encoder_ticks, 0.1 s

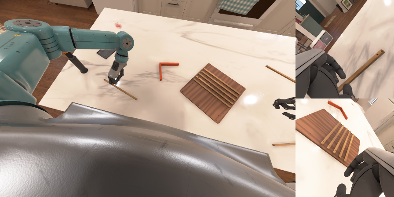R joints 51 87 -67 71 137 -59 -88, 399 -558 93, 0 0 -100, 64 77 0, 10, tips 17 29 107, 17 65 108, 6 43 74. L joints 80 38 -98 89 96 -102 -145, 391 259 42, -1 1 -100, 95 -31 -1, 6, tips 18 -32 106, 18 -63 108, 6 -44 74. Torso joints 281. Base. Head 15 69. Camera 133 14 549, 35 9 -93, 25 -97 0
2628,3040,1289,2852,3609,1381,1051,10,17,29,107,17,65,108,6,43,74,2956,2486,937,3062,3145,887,393,6,18,-32,106,18,-63,108,6,-44,74,281,0,0,2048,2213,2830

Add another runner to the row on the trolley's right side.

2628,3040,1289,2852,3609,1381,1051,9,17,30,107,17,65,108,6,43,74,2916,2498,926,3110,3126,917,432,6,18,-32,106,18,-63,108,6,-44,74,281,0,0,2048,2213,2830
